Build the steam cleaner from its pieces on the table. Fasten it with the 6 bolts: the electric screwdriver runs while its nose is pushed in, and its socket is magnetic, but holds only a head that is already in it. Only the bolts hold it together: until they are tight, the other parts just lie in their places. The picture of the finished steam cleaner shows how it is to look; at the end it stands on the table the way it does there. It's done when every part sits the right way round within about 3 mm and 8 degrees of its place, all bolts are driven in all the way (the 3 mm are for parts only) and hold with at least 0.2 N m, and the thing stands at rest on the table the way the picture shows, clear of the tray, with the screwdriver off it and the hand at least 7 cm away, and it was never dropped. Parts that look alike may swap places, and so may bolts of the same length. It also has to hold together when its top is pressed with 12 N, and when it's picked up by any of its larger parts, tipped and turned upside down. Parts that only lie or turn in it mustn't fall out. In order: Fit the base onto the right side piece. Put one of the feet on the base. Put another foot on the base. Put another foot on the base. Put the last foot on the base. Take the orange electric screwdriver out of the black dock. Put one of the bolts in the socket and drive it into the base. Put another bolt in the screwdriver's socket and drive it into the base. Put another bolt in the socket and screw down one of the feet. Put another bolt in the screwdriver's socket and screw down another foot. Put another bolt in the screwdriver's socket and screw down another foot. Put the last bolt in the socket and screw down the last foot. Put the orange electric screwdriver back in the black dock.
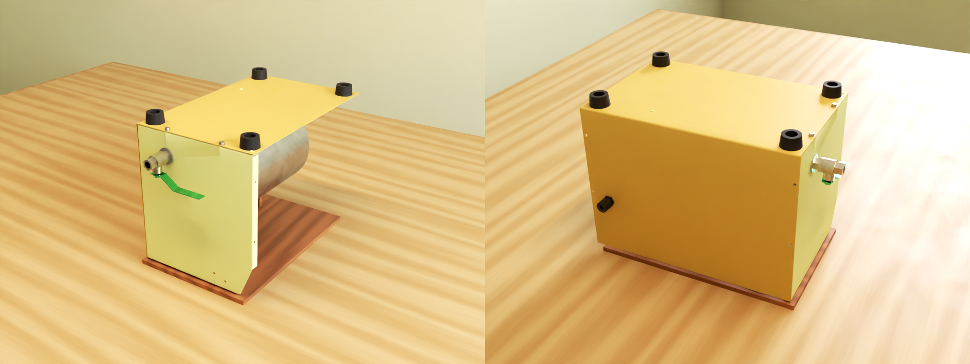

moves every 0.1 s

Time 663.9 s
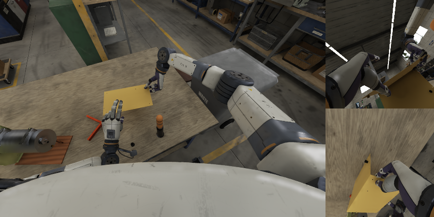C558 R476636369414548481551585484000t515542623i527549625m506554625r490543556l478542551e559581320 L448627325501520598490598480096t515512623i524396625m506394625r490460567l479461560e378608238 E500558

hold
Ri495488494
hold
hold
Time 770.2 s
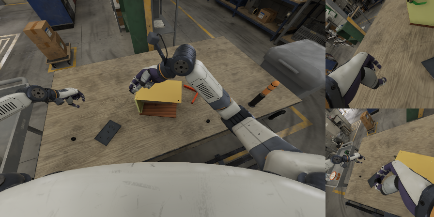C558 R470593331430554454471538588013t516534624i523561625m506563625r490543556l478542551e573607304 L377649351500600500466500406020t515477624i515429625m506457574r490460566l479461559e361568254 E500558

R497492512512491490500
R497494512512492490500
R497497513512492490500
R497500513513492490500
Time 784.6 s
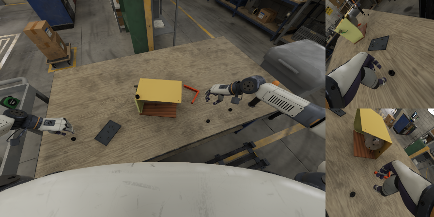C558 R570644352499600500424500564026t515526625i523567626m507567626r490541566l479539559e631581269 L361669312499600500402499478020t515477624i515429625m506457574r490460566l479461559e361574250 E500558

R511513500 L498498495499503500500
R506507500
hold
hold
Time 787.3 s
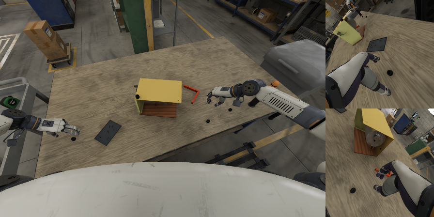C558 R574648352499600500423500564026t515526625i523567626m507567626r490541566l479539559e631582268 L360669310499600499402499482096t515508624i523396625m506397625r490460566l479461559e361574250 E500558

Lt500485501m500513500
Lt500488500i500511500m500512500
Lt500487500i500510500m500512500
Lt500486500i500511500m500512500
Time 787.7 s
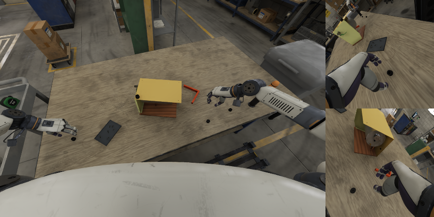C558 R574648352499600500423500564026t515526625i523567626m507567626r490541566l479539559e631582268 L360669310499600499402499482062t515490624i523413626m506414625r490460566l479461559e361574250 E500558

Lt500486500i500511500m500512500
Lt500489500i500511500m500512500
Lt500498500i500512500m500510500
Lt500498500i500505500m500505500
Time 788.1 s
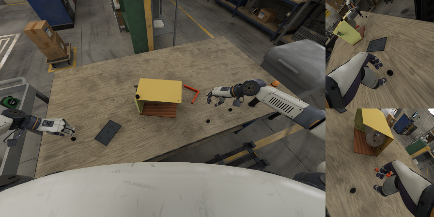C558 R574648352499600500423500564026t515526625i523567626m507567626r490541566l479539559e631582268 L360669310499600499402499482037t515479624i523427626m506428625r490460566l479461559e361574250 E500558

Lt500501500m500501500
Lt501489498i500504499m500504499r500500499l500500499
Lt502480495i499510498m500509497r500500497l500500497
Lt502478494i499512498m500511497l501500497
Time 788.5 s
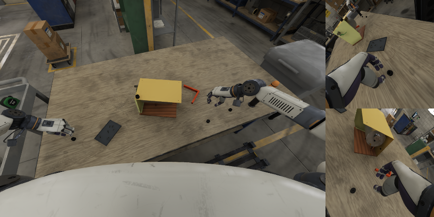C558 R574648352499600500423500564026t515526625i523567626m507567626r490541566l479539559e631582268 L360669310499600499402499482016t516465622i523434624m506435623r490460564l479461558e361574250 E500558

Lt499507502i501498501m500497502r500500501l500500501
Lm500493503l500500502
Lm500493502
Li500498500l500500501
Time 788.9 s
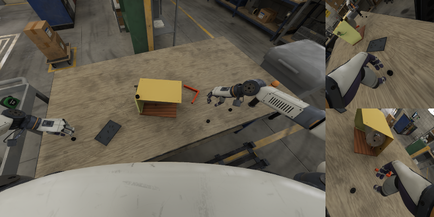C558 R574648352499600500423500564026t515526625i523567626m507567626r490541566l479539559e631582268 L360669310499600499402499482030t515475625i524430626m506430625r490460566l479461559e361574250 E500558

hold
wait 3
L500501499
L502509496
L503517492
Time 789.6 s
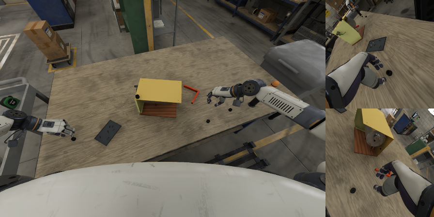C558 R574648352499600500423500564026t515526625i523567626m507567626r490541566l479539559e631582268 L360670310499600500402499482032t515476625i524430625m506430625r490460566l478461560e361574250 E500558

L504523491
L502522493
L502519497
L500514499
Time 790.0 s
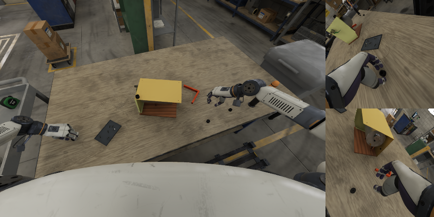C558 R574648352499600500423500564026t515526625i523567626m507567626r490541566l479539559e631582268 L362679307499600499402499482032t515476625i524430625m506430625r490460566l478461560e363579251 E500558

hold
L500502499
hold
Lt500493500i500505500m500505500
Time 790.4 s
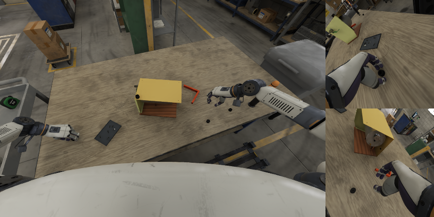C558 R574648352499600500423500564026t515526625i523567626m507567626r490541566l479539559e631582268 L362680307499600499402499482031t515476625i524430625m506430625r490460566l478461560e363581251 E500558

hold
Lt500493500i500505500m500505500
Li500505500m500505500
Lt501492498i500504499m500504499l500500499
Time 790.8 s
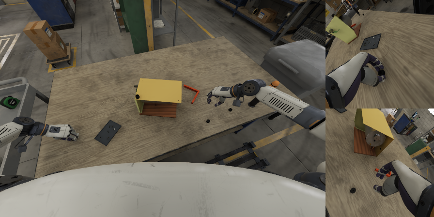C558 R574648352499600500423500564026t515526625i523567626m507567626r490541566l479539559e631582268 L362680307499600499402499482018t515469625i524437625m506436626r490460566l478461560e363581251 E500558

Lt502483495i499508498m500508497r500500497l501500497
Lt502480493i499508497m500509496
Lt501485495i499506498r500500497l501499497
Lt500487496m500508497r500500497l501500498
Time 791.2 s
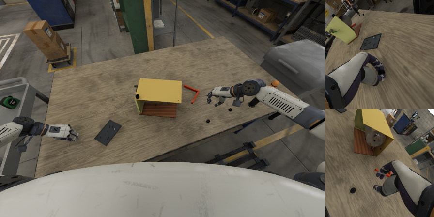C558 R574648352499600500423500564026t515526625i523567626m507567626r490541566l479539559e631582268 L362680307499600499402499482013t516465624i524439625m506436625r490460563l479460556e363580251 E500558

Lt500489496l500500498
Lt499491497i499504499m500507498r500500497l500500498
Lt499492498i499503500m500506498l500500498
Lt499493498i500502500r500499497l500499498
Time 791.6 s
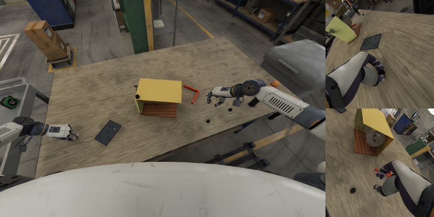C558 R574648352499600500423500564026t515526625i523567626m507567626r490541566l479539559e631582268 L362680307499600499402499482014t515467624i523439625m507436626r490460559l479460553e363580251 E500558

Lt500494498i500501499m499505498l500499498
Lt500495499m499504499
Lt500496499i499500500r500499499l500499500
Lt500495499i500501500m500505498r500499500l500500501
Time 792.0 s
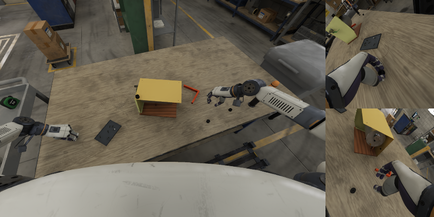C558 R574648352499600500423500564026t515526625i523567626m507567626r490541566l479539559e631582268 L362680307499600499402499482015t515467624i523438625m506436626r490459557l479459552e363580251 E500558

Lt500493498i500502500
Ll500500499
Lt500494498l500500499
hold
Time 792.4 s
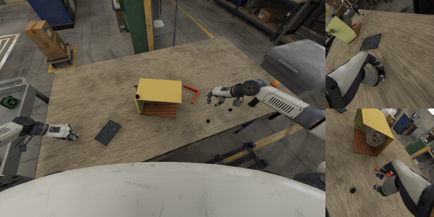C558 R574648352499600500423500564026t515526625i523567626m507567626r490541566l479539559e631582268 L362680307499600499402499482014t515467624i524439625m506436625r490458558l478459552e363580251 E500558

Lt500495499m500504499l501500501
Lt500494499
Lm500505498
hold
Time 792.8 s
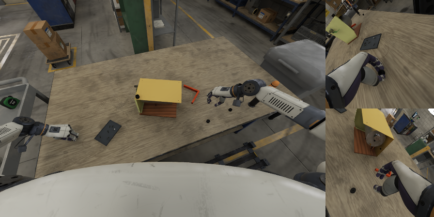C558 R574648352499600500423500564026t515526625i523567626m507567626r490541566l479539559e631582268 L362680307499600499402499482014t515467625i524439625m506436625r490458558l479459553e363580251 E500558

Lt499496499i499500500m500504499
L500492500t499497499m500503499r500500501l500500501
L501481501t499498499i500499500r500501502l500501502
L507469506t500498499m500503499r500501503l500501503
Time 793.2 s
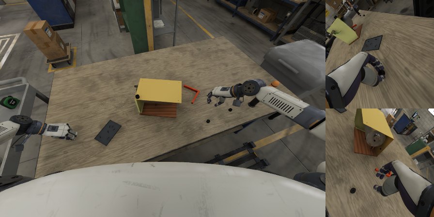C558 R574648352499600500423500564026t515526625i523567626m507567626r490541566l479539559e631582268 L362676307499600499402499482016t514468624i523439625m506436626r490459560l479460554e363578250 E500558

L517464513t500497499r500501503
L527463522t500495499i500501500m500504499
L533468526t501491498i499503499m500505498r500500499l500500499
L538471529m500506498r500500497l500499498e499492506
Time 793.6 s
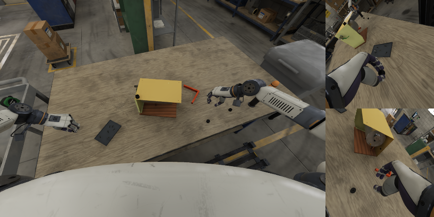C558 R574648352499600500423500564026t515526625i523567626m507567626r490541566l479539559e631582268 L373662315499600499402499482014t515467624i523439625m506436626r490459561l478460555e360570249 E500558

L540473530t500493498
L541474530i500502500m500505498r500499497l500499498
L540476528t499494499
L540476529i500501500m500504498r499499499
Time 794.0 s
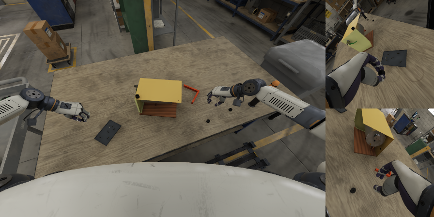C558 R574648352499600500423500564026t515526625i523567626m507567626r490541566l479539559e631582268 L387652326499600499402499482014t515467624i523439625m506437626r490458558l478459553e361570253 E500558

L539477530t499495499
L539479531t500496499i500500499m500503499r500500501l501500501
L540478531t500497499r500500502l501501502
L540478531t500498499i500499500m500502499r500501503
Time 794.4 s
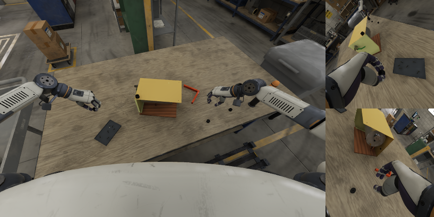C558 R574648352499600500423500564026t515526625i523567626m507567626r490541566l479539559e631582268 L405642340499600499402499482015t515468625i523439624m506436626r490458559l479459554e364575261 E500558

L539479530t500497499m500503499r500501503l500501502e512508529
L539481531t500495499i500501501
L540482532t500492498i500503500m500505498r500499500
L542482532r500499498l500499498
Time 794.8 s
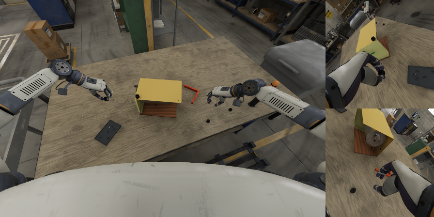C558 R574648352499600500423500564026t515526625i523567626m507567626r490541566l479539559e631582268 L421635352499600499402499482015t515467624i524439625m506436625r490459561l478460555e370579274 E500558

L542482531501500500500t500494498
L542483531t500496499i500501500m500504499
R500500500 L543485532t500497499l501500500
L543486532i500500499m500503499r500500501l501501501
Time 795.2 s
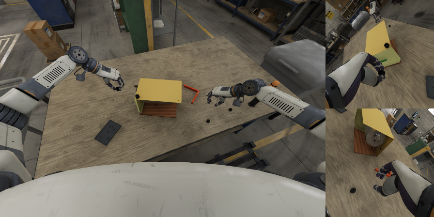C558 R574648352499600500423500564026t515526625i523567626m507567626r490541566l479539559e631582268 L437628365499600500402499482015t515468624i524439626m507436626r490458559l479459554e380581288 E500558

L543486533t500497500r500501502l500501502e533497537
L542486534t500497500i500499500r500501503l500501502
L542486534t500495499i499500500m499504499l500500502
L540489531i500501500m499503499l500500501
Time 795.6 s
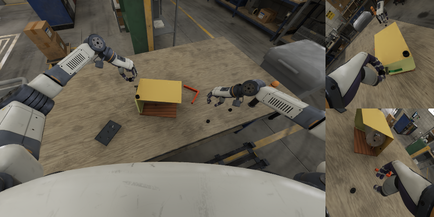C558 R574649352499600499423500564026t515526625i523567626m507567626r490541566l479539559e631582268 L454623378499600500402499482015t515468625i523438625m506436626r490459562l479460556e394581303 E500558

L537490528t500496499i500501500
L531498522t500498499m500503499
L523508516
L514516510l501500501
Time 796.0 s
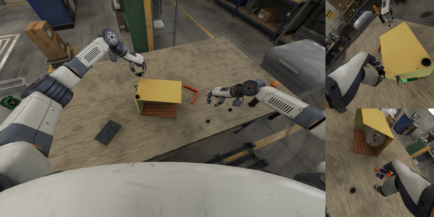C558 R574649352499600499423500564026t515526625i523567626m507567626r490541566l479539559e631582268 L465623386499600500402499482015t515468625i524439625m506437626r490459563l478460556e407579312 E500558

L507518505r500500501
L502514501t500495499
Li500501500r500500499l500500499
Lm500504499
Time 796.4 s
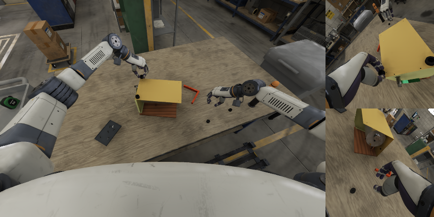C558 R574649352499600500423500564026t515526625i523567626m507567626r490541566l479539559e631582268 L467628387499600500402499482015t515468624i524439625m506436626r490459563l479460557e410582313 E500558

hold
Lt500497500m500503499
hold
Lt500497499i499500500
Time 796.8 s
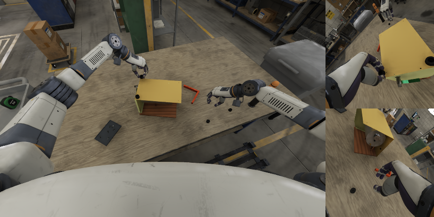C558 R574649352499600500423500564026t515526625i523567626m507567626r490541566l479539559e631582268 L467628387499600500402499482015t515468625i524439625m506437626r490459562l479460556e410582312 E500558

Lt500497499m500502499r500500501l500500501
Li500499500
Lt500498499
Lr500500501l500500501
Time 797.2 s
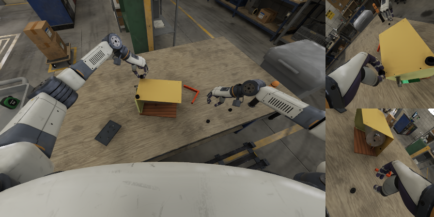C558 R574649352499600500423500564026t515526625i523567626m507567626r490541566l479539559e631582268 L467628387499600500402499482016t515468625i524438625m506436626r490459563l479460557e410582312 E500558

hold
Lt500496499i500501500m500503499
Lt500493498i500502499m500504498r500500499l500500499
Lt500492498i500503499m500505498r500500497l500500498
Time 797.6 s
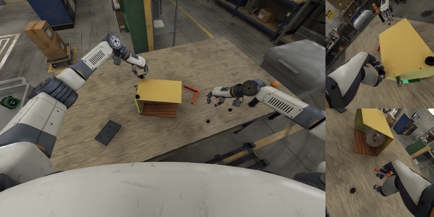C558 R574649352499600500423500564026t515526625i523567626m507567626r490541566l479539559e631582268 L467628387499600500402499482015t515467624i524439625m506437625r490459563l479460557e410582312 E500558

L500502499
L502505496t500491498m500505498r500500497l501499498
L503509494i499503499m500506498r500500497l501499498
L502510495t500492498l501499498e496503498
